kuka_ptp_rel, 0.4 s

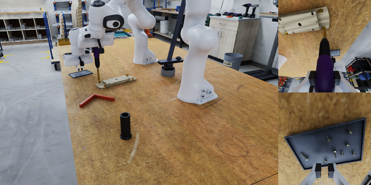R joints 26 30 -14 130 19 22 81, 577 -273 34, 0 0 -100, 100 9 0, 13. L joints 12 6 26 133 35 28 -77, 495 2 226, 4 -43 -90, 100 8 0, 34. Camera 692 1173 509, -33 -84 -44, -93 37 0

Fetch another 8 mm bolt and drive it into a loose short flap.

R: PTP_REL {A1 -0.94, A2 1.70, A3 1.07, A4 -0.69, A5 0.38, A6 -1.12, A7 -1.60}
L: PTP_REL {A1 0.30, A2 1.33, A3 0.19, A4 -0.04, A5 0.10, A6 -1.39, A7 -0.19}
L: GRIP(0.1)
